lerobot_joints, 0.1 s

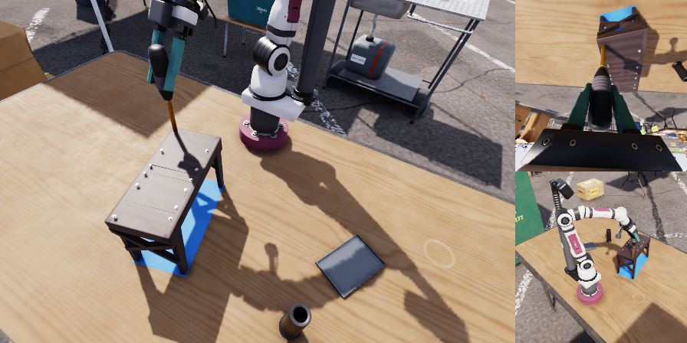R joints 25 -18 123 0 56 -45, 313 -95 329, 50 -2 -86, 4 100 0, 35. Camera 645 293 619, -59 -28 -76, -49 87 7
{"j1.pos": 25.1, "j2.pos": -18.4, "j3.pos": 123.5, "j4.pos": 0.2, "j5.pos": 55.8, "j6.pos": -44.9, "grip.pos": 43}

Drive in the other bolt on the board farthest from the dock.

{"j1.pos": 25.1, "j2.pos": -18.0, "j3.pos": 124.2, "j4.pos": 0.8, "j5.pos": 54.9, "j6.pos": -45.1, "grip.pos": 0}
